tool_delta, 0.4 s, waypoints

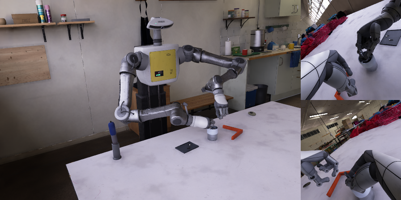R 330 565 1296, 64 44 63, 71 -3 -70, 0, tips 17 42 133, 17 61 135, 7 49 68, -11 46 60. L 396 562 1354, 0 100 0, -13 0 99, 2, tips 17 -37 123, 19 -64 124, 6 -47 80, -11 -43 71. Base. Camera 1427, -2 29 96, 100 7 0

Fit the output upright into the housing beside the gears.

R491500503501499499500t501513495i503486494m500500501r500500500 L500500500500500500499t500500500i500500500m501500500r500500499 B500500500
